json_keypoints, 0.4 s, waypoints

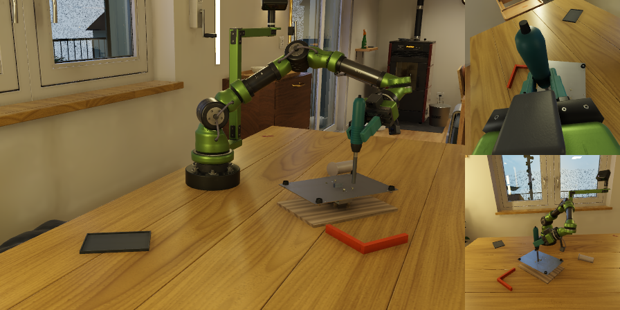R 448 -46 969, -30 -82 -49, -94 35 0, 30. Camera 716 -1305 1244, -43 87 -26, 90 45 1
{"arm": {"points": [484.4, 52.8, 1027.8, 471.8, -54.3, 969.5, 424.4, -36.9, 969.5]}}

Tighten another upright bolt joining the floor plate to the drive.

{"arm": {"points": [476.5, 54.8, 1026.1, 455.8, -48.4, 967.7, 436.7, -42.6, 967.7]}}
